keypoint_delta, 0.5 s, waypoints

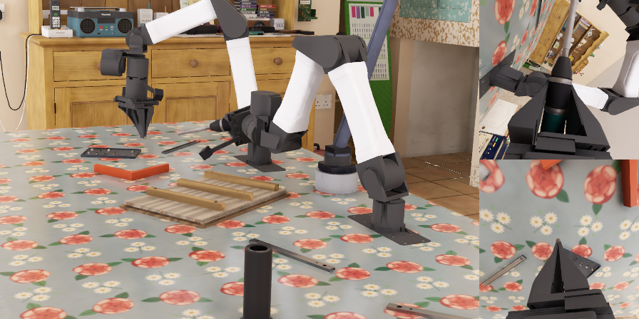R -242 396 2015, -5 100 -4, -77 -6 -63, 1. L -20 345 1913, -21 -3 98, -31 -94 -10, 34. Camera 473, 0 22 98, 100 -2 0

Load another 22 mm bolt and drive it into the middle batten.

R544495477489499494504499492 L500500500503509501497490499
